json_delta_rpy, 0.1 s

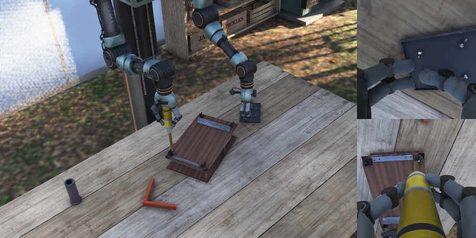R 464 -261 1011, -1 0 -100, -93 -36 1, 23, tips 0 -21 144, 12 19 146, -12 21 146. L 462 190 788, 16 -9 -98, -45 88 -15, 6, tips 0 12 129, 12 -11 131, -12 -11 130. Base. Camera 1488 -938 2012, -63 45 -63, 63 77 -8

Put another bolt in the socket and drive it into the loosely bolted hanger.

{"right": {"position": {"x": 0.3, "y": -2.5, "z": -4.2}, "grip": 0.07}}
